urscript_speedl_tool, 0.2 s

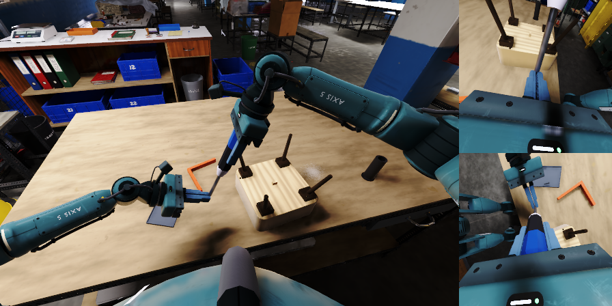R 4 319 337, -36 93 -8, -15 3 99, 31. L -71 477 320, 88 43 21, 23 0 -97, 2. Base. Head 2 43. Camera 612, 0 68 73, 100 0 0

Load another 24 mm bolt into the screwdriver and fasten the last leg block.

speedl(in_tool([0.000, 0.000, 0.000, 0.00, 0.00, 0.00]), a=5) # right
rq_move(254) # right
speedl(in_tool([-0.003, -0.001, -0.002, -0.01, 0.02, -0.01]), a=5) # left
rq_move(218) # left
set_base([0.000, 0.000, 0.00])
set_head([0.00, 0.00])
